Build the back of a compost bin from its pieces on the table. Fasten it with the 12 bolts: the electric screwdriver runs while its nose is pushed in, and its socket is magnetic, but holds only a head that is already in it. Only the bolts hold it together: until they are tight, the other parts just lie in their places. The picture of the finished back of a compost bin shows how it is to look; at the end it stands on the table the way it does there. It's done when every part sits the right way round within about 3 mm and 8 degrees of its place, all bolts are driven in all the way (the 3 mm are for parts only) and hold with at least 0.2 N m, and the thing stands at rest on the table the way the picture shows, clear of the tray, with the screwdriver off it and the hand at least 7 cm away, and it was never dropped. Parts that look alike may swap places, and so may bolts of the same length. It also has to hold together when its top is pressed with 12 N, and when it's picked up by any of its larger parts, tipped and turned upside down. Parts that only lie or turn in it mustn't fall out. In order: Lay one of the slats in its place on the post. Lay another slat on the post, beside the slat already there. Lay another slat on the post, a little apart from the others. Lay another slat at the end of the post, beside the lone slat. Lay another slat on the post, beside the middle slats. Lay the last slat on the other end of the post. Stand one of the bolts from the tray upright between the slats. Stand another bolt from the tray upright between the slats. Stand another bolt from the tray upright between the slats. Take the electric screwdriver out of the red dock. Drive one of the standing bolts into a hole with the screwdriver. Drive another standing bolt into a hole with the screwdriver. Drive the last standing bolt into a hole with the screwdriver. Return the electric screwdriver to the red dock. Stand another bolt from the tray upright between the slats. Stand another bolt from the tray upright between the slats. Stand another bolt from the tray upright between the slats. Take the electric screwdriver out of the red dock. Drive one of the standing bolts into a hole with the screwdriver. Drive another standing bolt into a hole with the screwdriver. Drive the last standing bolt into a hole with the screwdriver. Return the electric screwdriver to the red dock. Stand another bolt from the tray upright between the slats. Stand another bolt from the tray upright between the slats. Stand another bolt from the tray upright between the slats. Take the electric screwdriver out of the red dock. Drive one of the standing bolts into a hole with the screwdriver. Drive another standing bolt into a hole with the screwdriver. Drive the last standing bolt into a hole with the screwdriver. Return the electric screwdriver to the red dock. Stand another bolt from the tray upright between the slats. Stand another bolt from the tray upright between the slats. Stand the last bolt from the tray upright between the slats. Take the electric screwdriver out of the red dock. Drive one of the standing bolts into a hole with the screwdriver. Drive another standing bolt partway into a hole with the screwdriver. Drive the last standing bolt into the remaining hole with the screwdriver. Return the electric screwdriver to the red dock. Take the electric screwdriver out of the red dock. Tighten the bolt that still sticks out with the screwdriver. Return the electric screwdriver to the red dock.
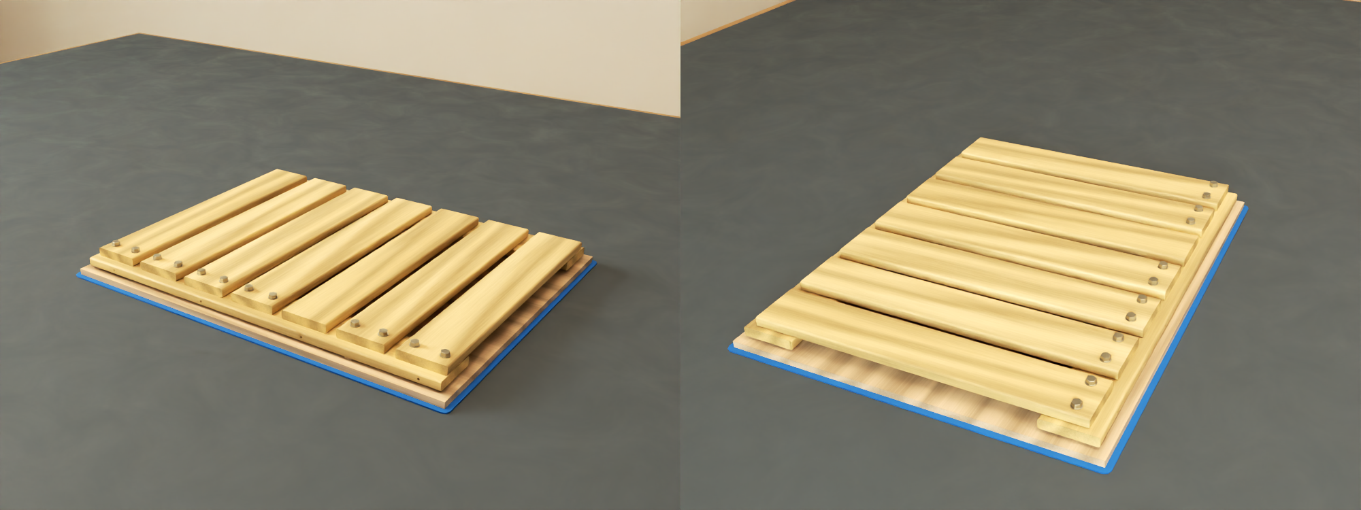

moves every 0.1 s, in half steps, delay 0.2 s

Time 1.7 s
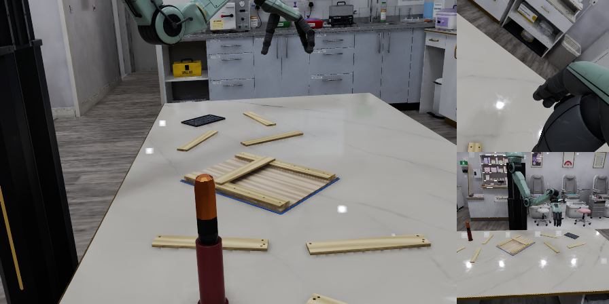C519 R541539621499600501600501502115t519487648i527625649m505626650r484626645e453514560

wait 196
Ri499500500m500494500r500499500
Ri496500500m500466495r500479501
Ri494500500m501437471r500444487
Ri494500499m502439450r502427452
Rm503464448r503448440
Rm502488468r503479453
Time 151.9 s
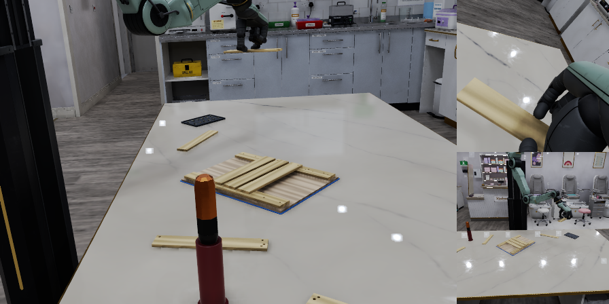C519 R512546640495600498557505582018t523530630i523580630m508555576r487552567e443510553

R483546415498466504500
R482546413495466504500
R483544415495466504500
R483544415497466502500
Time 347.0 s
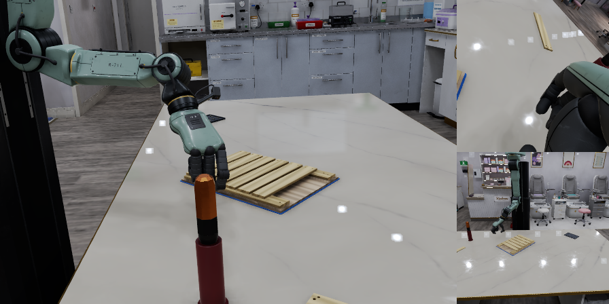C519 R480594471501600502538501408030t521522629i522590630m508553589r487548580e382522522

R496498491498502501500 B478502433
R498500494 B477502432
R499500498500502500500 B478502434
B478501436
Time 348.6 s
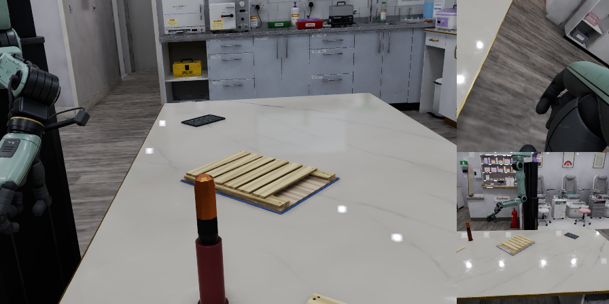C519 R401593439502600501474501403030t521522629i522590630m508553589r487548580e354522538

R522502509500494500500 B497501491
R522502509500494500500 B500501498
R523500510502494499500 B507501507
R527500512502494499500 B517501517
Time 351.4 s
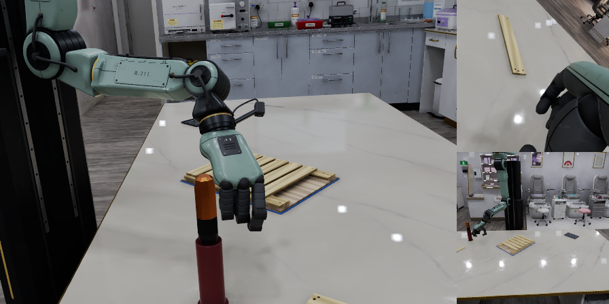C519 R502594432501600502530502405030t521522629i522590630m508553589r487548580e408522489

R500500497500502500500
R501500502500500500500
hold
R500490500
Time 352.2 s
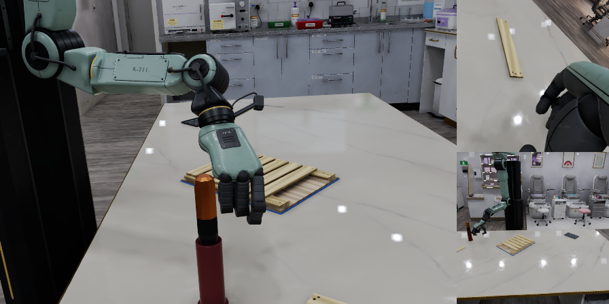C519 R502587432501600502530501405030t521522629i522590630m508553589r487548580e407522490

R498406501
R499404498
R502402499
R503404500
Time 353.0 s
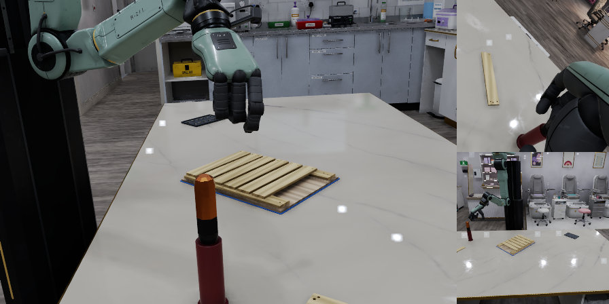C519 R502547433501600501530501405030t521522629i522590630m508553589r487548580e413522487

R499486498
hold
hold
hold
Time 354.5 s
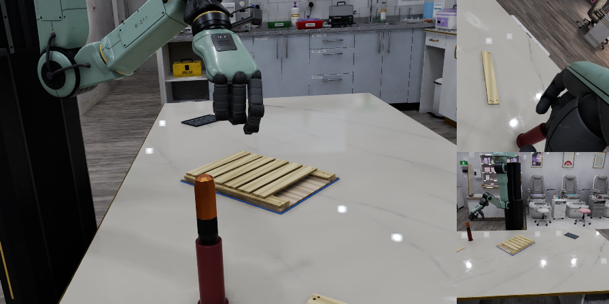C519 R502555432500600502530502405030t521522629i522590630m508553589r487548580e415535487

R500570500e506590498
R498570501e508602497
R498570501e512614496
R498568501e515624493
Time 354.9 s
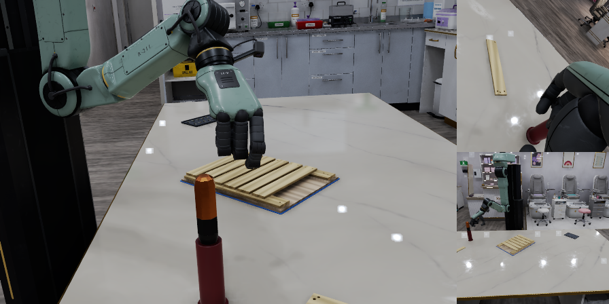C519 R502570432500600502530502405030t521522629i522590630m508553589r487548580e413545487

R498562501e518630494
R496556501e520636493
R496550501e521636491
R496544501e521632491
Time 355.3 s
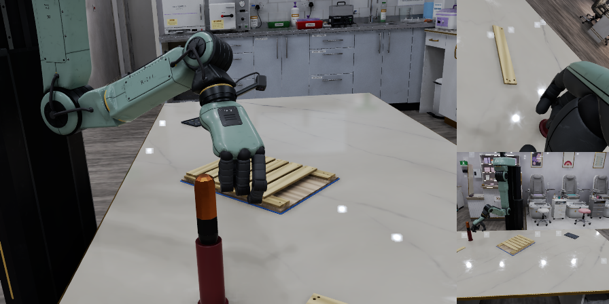C519 R502584432499600502530503405030t521522629i522590630m508553589r487548580e413555488

R498534501e524624492
R498522501e524610492
R498510501e521592491
Re520572493
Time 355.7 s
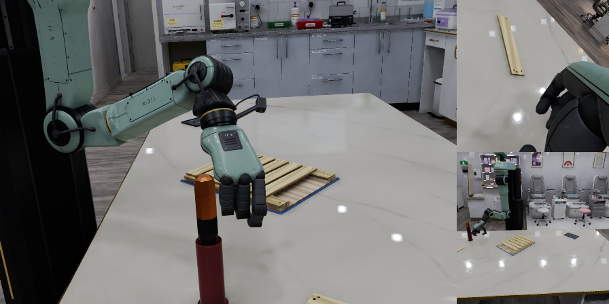C519 R502593432499600502530502405030t521522629i522590630m508553589r487548580e413565487

Re515552493
hold
hold
hold
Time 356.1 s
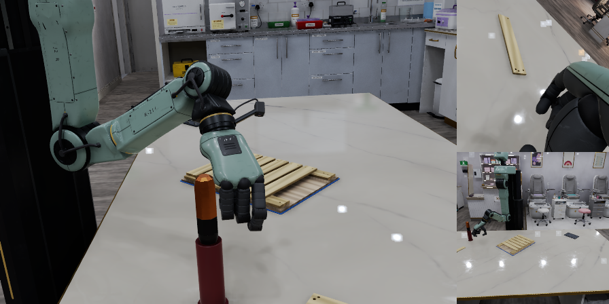C519 R502594432501600502530501405030t521522629i522590630m508553589r487548580e415574487

hold
hold
R510502490500504500500
R523504477500512500500
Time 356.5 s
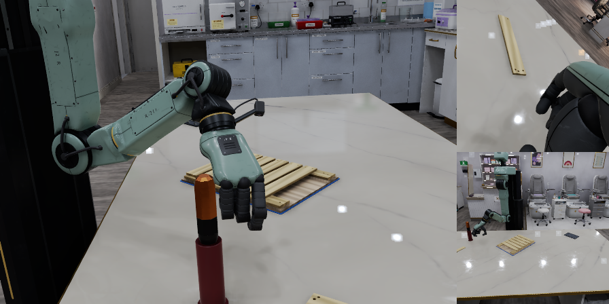C519 R502593432501600502530501405030t521522629i522590630m508553589r487548580e415573487

R541506459500520500500
R558506444500528500500
R567504436500532500500
R572504436500534500500
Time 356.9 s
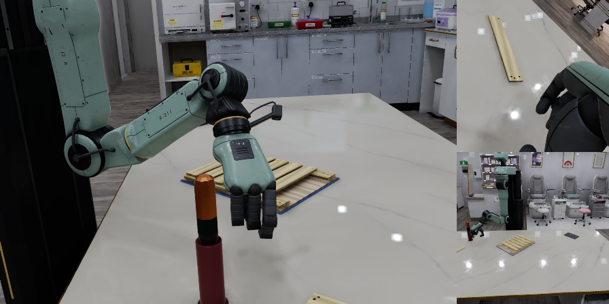C519 R511595424501600502516502401030t521522629i522590630m508553589r487548580e428573481

R573504434498534501500
R573502434497534500500
R572502436497534500500
R572500436499534498500
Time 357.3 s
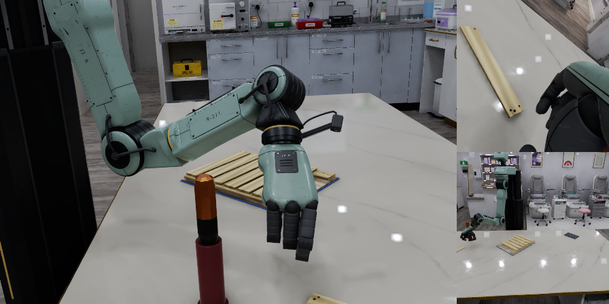C519 R527596408501600502489502401030t521522629i522590630m508553589r487548580e451568471

R565502440499530498500
R557506446497526500500
R554508452499524498500
R549512458499522498500
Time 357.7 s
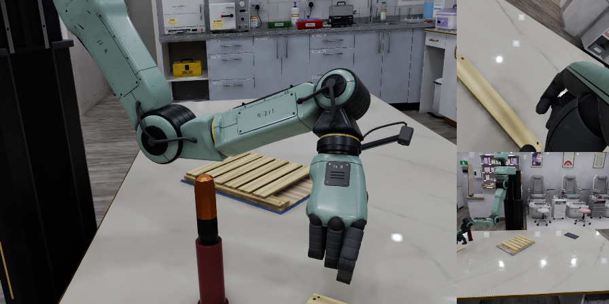C519 R541597395501600501466501406030t521522629i522590630m508553589r487548580e471558461

R541516464499520498500
R537518467499518498500
R534516469499514498500
R529512473499512498500
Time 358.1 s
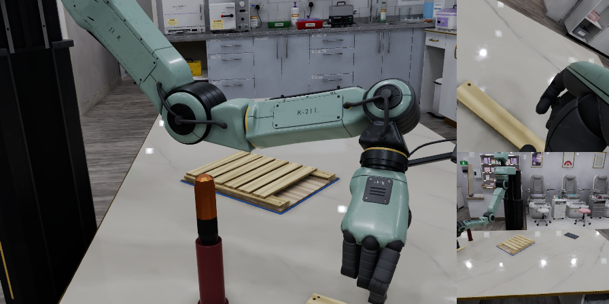C519 R551600386501600501451501413030t521522629i522590630m508553589r487548580e484546453

R518508484499508498500
R508502494
R500500500500500500500
hold
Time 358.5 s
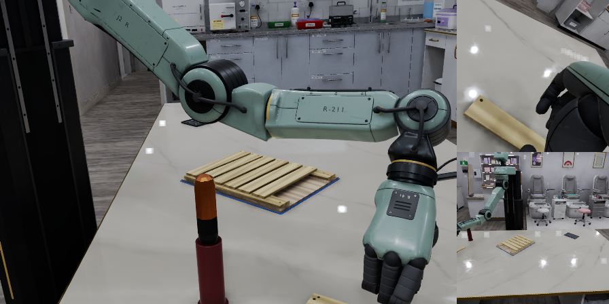C519 R555602381501600501446501416030t521522629i522590630m508553589r487548580e490538449

R500500500
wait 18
Rt500501500i500499500
R494510502
R485522504
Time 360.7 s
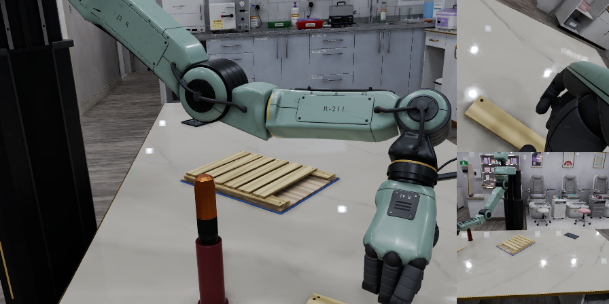C519 R555602381501600501446501416030t521523629i522590630m508553589r487548580e490538449

R481530505t500501500i500498500
R480534503t501505499i501495498m500500498r500501497
R487532502499500498500t501508498i501492497m500500496r500500496
R493530500t501499500i500501500m500500501r500500501
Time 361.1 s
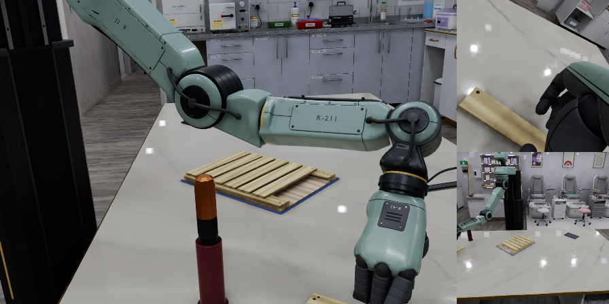C519 R552608382501600501446501416027t521525629i522588630m508553589r487548579e487541450

R497520500
R502512499t500495501
R500506500
R500502500
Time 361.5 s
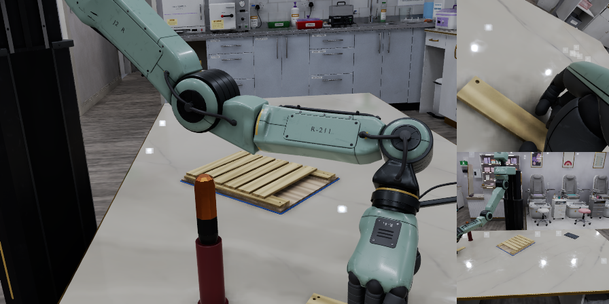C519 R551613382502600500446501416027t522524629i522588630m508553589r487548580e487542450

Ri500501501
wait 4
Ri500500501
R500504500t500503499i500498500m500500499r500500498
Rt500505499i500496499m500499496r500500496
Rt500507499i501494499
Rt500506499i501494499m500500496r500500496
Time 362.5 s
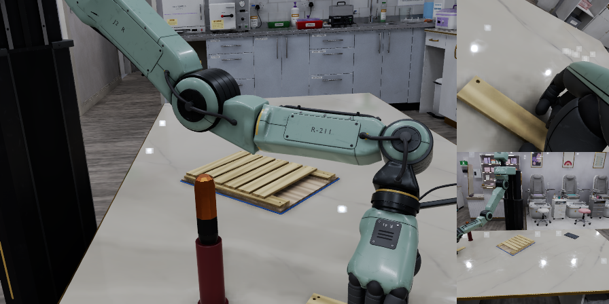C519 R551613382502600500446501416026t522525628i522587630m508553589r487548579e487542450

Rm500500496r500500496
Rt500501500i500499500m500500496
Ri500500501m500500496r500501497
Rt500501500i500498500m500501497
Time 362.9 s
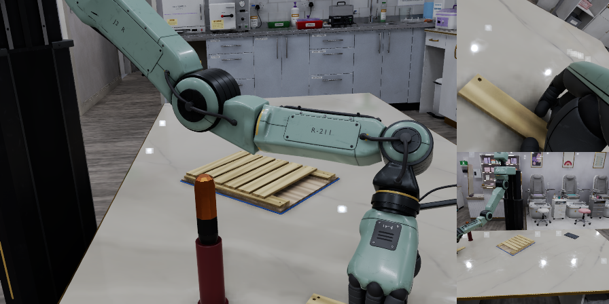C519 R551613382502600500446501416018t522531627i523582629m508552584r487548574e487542450

Rt500502500m500501499r499502499
Ri500497500
Rt500502500m500500501r500500501
hold
Rt500503500
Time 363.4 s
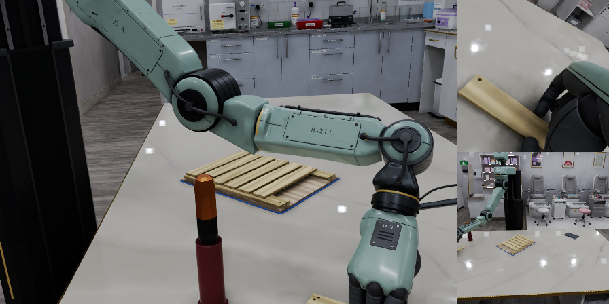C519 R551613382502600500446501416017t522531628i523582630m508553581r487549573e487542450

Ri500497500
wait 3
Rt500504499i500496499
Ri501495499m500500499r500501499
Rt501505499m500500498r500501498
Rt501506498i501494498r500501497
Rm500501497
Rr500501498
Rm500501497r500501498
hold
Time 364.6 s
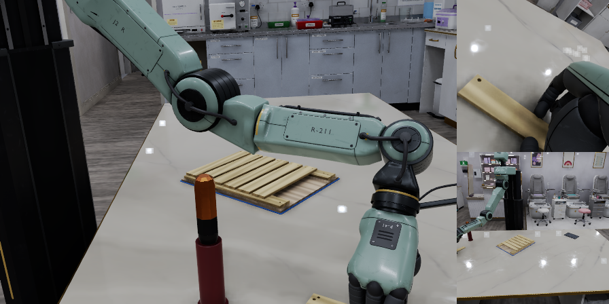C519 R551613382502600500446501416017t522531629i523582630m508554578r487551570e487542450

hold
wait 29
R500498500
R498488501
R500476503t500507498
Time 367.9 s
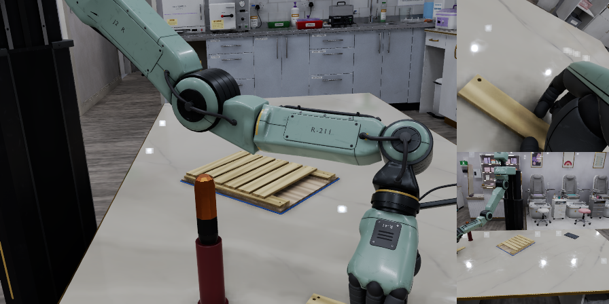C519 R551613382502600500446501416018t523531629i523582630m508554576r487552568e487542450

R503472508
R510472520
R517474542500498500500
R527480565500496500500
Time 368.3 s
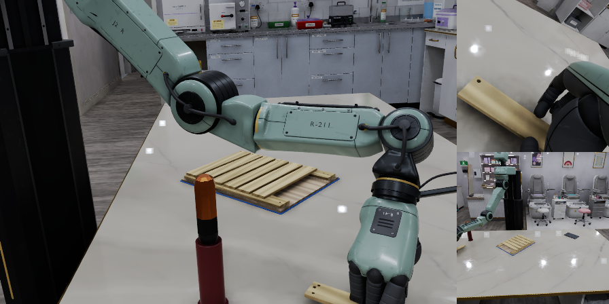C519 R552607385502600500446501416017t522532629i523582630m508554576r487552568e486543452

R537490582501496502500
R542500591501496502500
R541510590500494500500
R531522577
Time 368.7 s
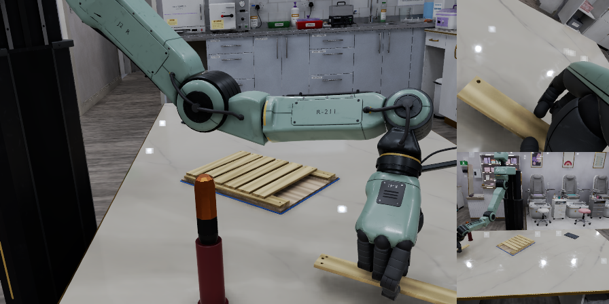C519 R559604402502600500449501414017t522532629i523582630m508554576r487552568e489544460

R521530557500496500500
R513528533
R504520512
R500512503
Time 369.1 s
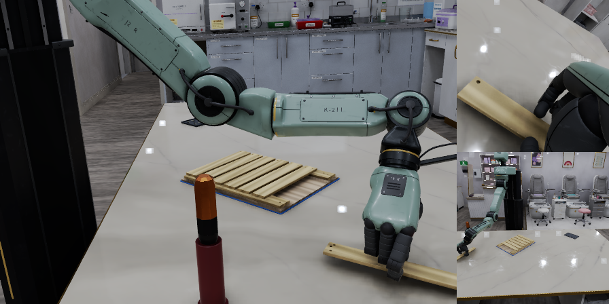C519 R564610415502600499451500413017t522532629i523582630m508554576r487552568e492543466

R498512501
R500510500
hold
hold
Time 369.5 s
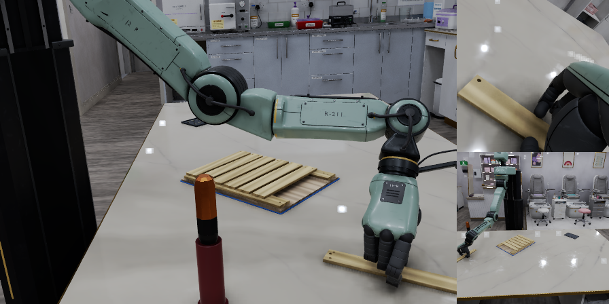C519 R565613415502600500451501413017t522532629i523582630m508554576r487552568e492543466

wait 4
Rt500504499i500496499
Rt500501500i500499500
Rt500499500i500501500
hold
Rt500498500i500501500
Ri500502500
Rt500496500i499503500
Ri499504500
hold
Ri499503501
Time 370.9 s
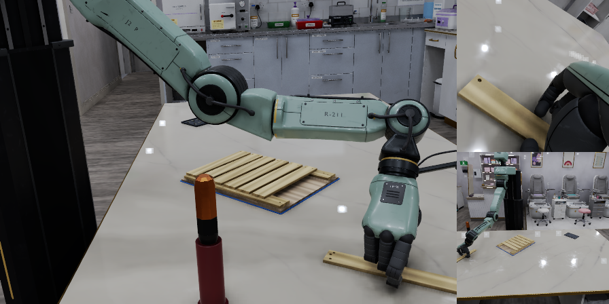C519 R565613415502600500451501413022t522528628i523584629m508554576r487552568e492543466

Rt500495500i499505501m500499502r500499502
Rt500493500i499507502m500499507r500498506
Ri499508503m500498509r500499506
Rt500499500i499507503m500499509r500499507
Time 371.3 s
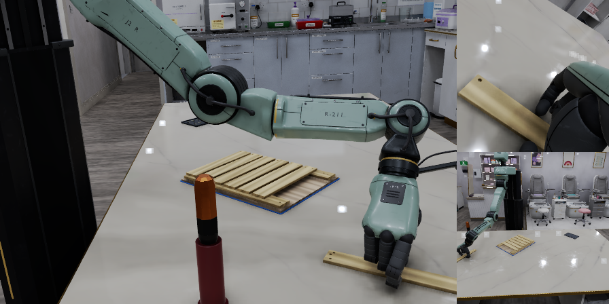C519 R565613415502600500451501413029t522523628i522588629m508553578r487550570e492543466

Ri499506503m500500507r500499506
Ri499506503
Rt500501500r500499503
hold
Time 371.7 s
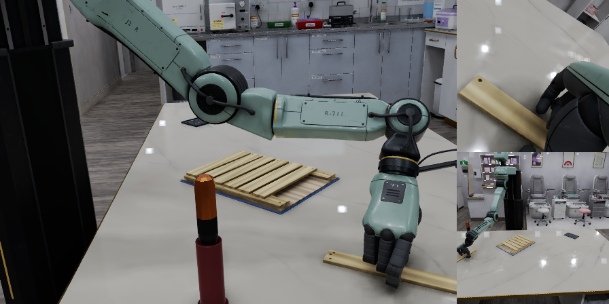C519 R565612416502600499451500413030t522522628i522591631m508552589r487549579e492543466

Ri499505502
R496506498503500500500
hold
R498504497i498505502
R498492497
R498474497
